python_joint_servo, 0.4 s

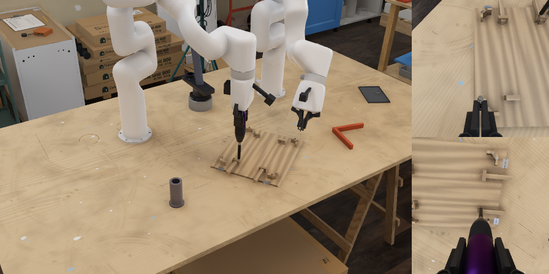R joints 23 -5 6 127 1 57 -7, 436 -113 199, 0 1 -100, 59 -81 -1, 35. L joints -10 -2 32 149 82 22 -114, 451 152 96, 29 -50 -82, -87 -50 0, 2. Camera 1516 -924 983, -71 45 -54, 53 85 0
right.servo_j([0.404, -0.083, 0.113, 2.221, 0.022, 1.003, -0.125])
right.gripper.move(0.035)
left.servo_j([-0.177, -0.033, 0.559, 2.602, 1.433, 0.385, -1.982])
left.gripper.move(0.002)

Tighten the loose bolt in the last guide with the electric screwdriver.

right.servo_j([0.404, -0.079, 0.114, 2.240, 0.021, 0.982, -0.124])
right.gripper.move(0.000)
left.gripper.move(0.000)
